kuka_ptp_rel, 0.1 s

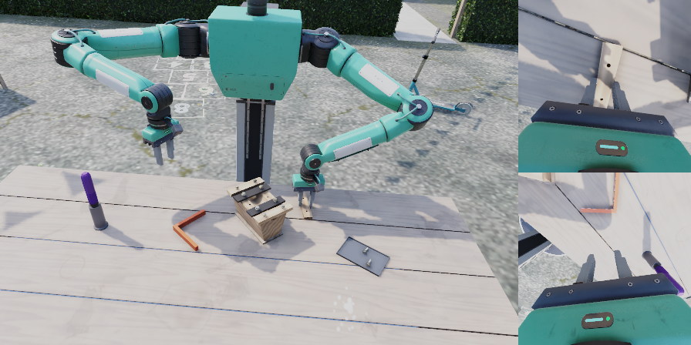R joints 96 56 -105 121 -93 79 5, 483 -250 1011, 0 0 -100, 87 -50 0, 37. L joints 60 53 -105 121 -128 69 -94, 381 230 782, 0 0 -100, 15 -99 0, 29. Torso joints 709. Base. Camera 1412 95 1659, -81 -4 -59, -7 100 4

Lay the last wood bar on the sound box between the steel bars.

L: PTP_REL {A1 0.45, A2 0.24, A3 0.12, A4 0.59, A5 0.40, A6 0.43, A7 -0.42}
L: GRIP(20.1)
